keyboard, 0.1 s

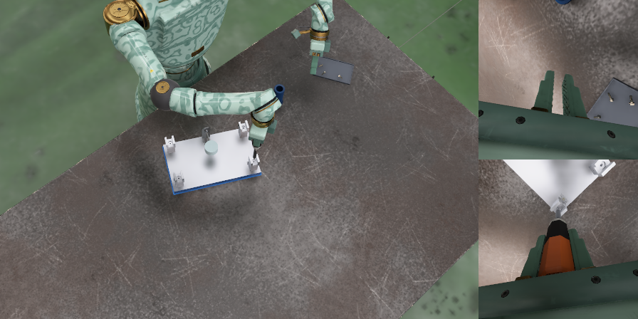R 149 1550 804, 0 100 -1, 28 1 96, 30. L 367 1678 1157, -3 84 -54, 18 54 83, 13. Base. Camera 1795, 5 90 42, 100 -6 0

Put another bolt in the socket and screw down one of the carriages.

R> x29 L> d20 f9 w8 i3 e4 l5
